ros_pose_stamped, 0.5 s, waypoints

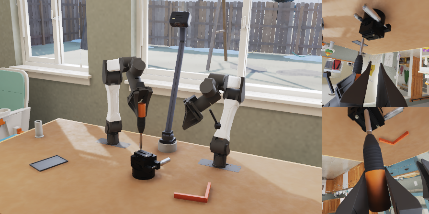R 287 -5 272, 42 55 -72, -80 61 0, 36. L 248 187 235, 36 -71 -60, 89 45 0, 17. Camera 1555 667 728, -87 -40 -28, -42 91 2
right_pose: {position: {x: 0.2873, y: -0.0048, z: 0.2721}, orientation: {x: -0.412, y: 0.831, z: 0.166, w: 0.335}}
right_gripper: {position: 0.0359}
left_pose: {position: {x: 0.2480, y: 0.1869, z: 0.2353}, orientation: {x: 0.472, y: 0.761, z: -0.233, w: 0.380}}
left_gripper: {position: 0.0167}

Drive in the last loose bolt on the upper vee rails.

right_pose: {position: {x: 0.2873, y: -0.0049, z: 0.2722}, orientation: {x: -0.412, y: 0.831, z: 0.166, w: 0.335}}
right_gripper: {position: 0.0259}
left_pose: {position: {x: 0.2480, y: 0.1871, z: 0.2351}, orientation: {x: 0.472, y: 0.761, z: -0.233, w: 0.380}}
